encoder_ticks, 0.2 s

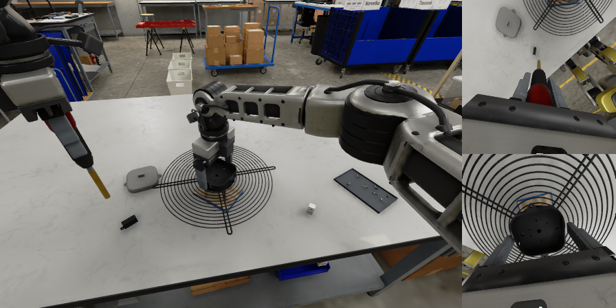R joints 90 -3 -102 56 -83 80 0, 516 40 853, 0 0 -100, 84 -54 0, 108. L joints 105 59 -81 110 -75 107 3, 390 258 1043, 0 -1 -100, -77 -63 0, 35. Torso joints 359. Base. Head 0 40. Camera 125 0 1242, 77 0 -64, 0 -100 0
3072,2019,891,2679,1101,2958,2052,108,3244,2722,1127,3301,1200,3268,2084,35,359,0,0,2048,2048,2503

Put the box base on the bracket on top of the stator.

3100,2024,906,2689,1115,2984,2055,108,3242,2675,1129,3299,1206,3259,2130,25,359,0,0,2048,2047,2503
